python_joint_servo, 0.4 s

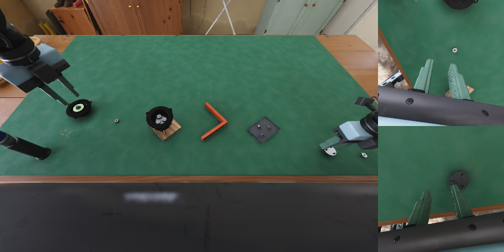R joints 146 93 -127 116 -96 80 23, 375 -488 60, 0 1 -100, 2 -100 -1, 35. L joints 121 66 -80 110 -85 101 104, 471 354 195, 0 0 -100, 87 -50 0, 27. Torso joints 364. Head 0 59. Camera 197 0 489, 51 0 -86, 0 -100 0
right.servo_j([2.550, 1.627, -2.220, 2.031, -1.676, 1.402, 0.395])
right.gripper.move(0.035)
left.servo_j([2.121, 1.150, -1.392, 1.913, -1.489, 1.756, 1.820])
left.gripper.move(0.027)
torso.move(0.364)
head.move(0.000, 1.034)

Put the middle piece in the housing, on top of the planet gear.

right.servo_j([2.537, 1.671, -2.191, 1.983, -1.683, 1.419, 0.334])
left.servo_j([2.121, 1.149, -1.392, 1.913, -1.489, 1.757, 1.820])
